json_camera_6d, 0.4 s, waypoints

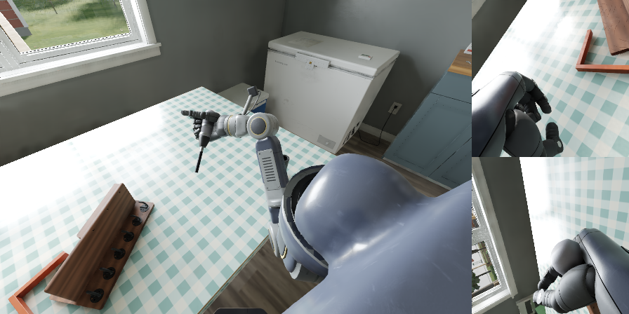R -145 -121 585, -97 -21 -13, -16 14 98, 1, tips 15 21 127, 21 32 115, 6 43 77, -10 38 75, -22 36 74. L -574 380 276, 0 71 71, 26 68 -68, 5, tips 17 -32 106, 18 -62 108, 6 -43 74, -10 -40 66, -21 -39 60. Base. Head -45 45. Camera 607, 0 -71 -71
{"right": {"position": [-0.145, -0.121, 0.585], "rotation": [0.189, -0.968, 0.166, -0.157, 0.137, 0.978], "gripper": 0.001, "thumb": [0.015, 0.021, 0.127], "index": [0.021, 0.032, 0.115], "middle": [0.006, 0.043, 0.077], "ring": [-0.010, 0.038, 0.075], "little": [-0.022, 0.036, 0.074]}, "left": {"position": [-0.574, 0.380, 0.276], "rotation": [0.967, -0.177, 0.183, 0.255, 0.685, -0.683], "gripper": 0.005, "thumb": [0.017, -0.032, 0.106], "index": [0.018, -0.062, 0.108], "middle": [0.006, -0.043, 0.074], "ring": [-0.010, -0.040, 0.066], "little": [-0.021, -0.039, 0.060]}, "base": [0.000, 0.000, 0.000], "head": [-0.784, 0.784]}

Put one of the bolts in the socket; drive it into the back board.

{"right": {"position": [-0.220, -0.098, 0.574], "rotation": [0.216, -0.922, 0.323, -0.183, 0.286, 0.940], "gripper": 0.000, "thumb": [0.015, 0.028, 0.127], "index": [0.021, 0.030, 0.115], "middle": [0.006, 0.043, 0.074], "ring": [-0.010, 0.040, 0.066], "little": [-0.021, 0.039, 0.060]}, "left": {"position": [-0.573, 0.380, 0.276], "rotation": [0.967, -0.178, 0.183, 0.255, 0.685, -0.682], "gripper": 0.005, "thumb": [0.017, -0.032, 0.106], "index": [0.018, -0.061, 0.108], "middle": [0.006, -0.044, 0.074], "ring": [-0.010, -0.040, 0.066], "little": [-0.021, -0.039, 0.060]}, "base": [0.000, 0.000, 0.000], "head": [-0.784, 0.784]}
